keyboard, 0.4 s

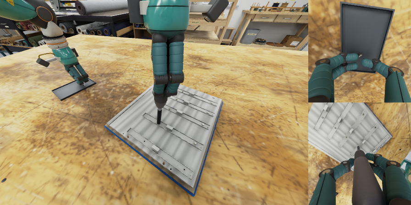R 13 124 176, 0 100 -6, 16 -6 -98, 21, tips 0 -18 143, 12 21 146, -12 18 146. L -332 263 394, 0 100 0, -84 0 55, 6, tips 0 12 129, 12 -11 131, -12 -11 131. Base. Head 15 45. Camera 278, 0 71 71, 100 0 0

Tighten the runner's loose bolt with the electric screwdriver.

R> d19 r20 s14 x15
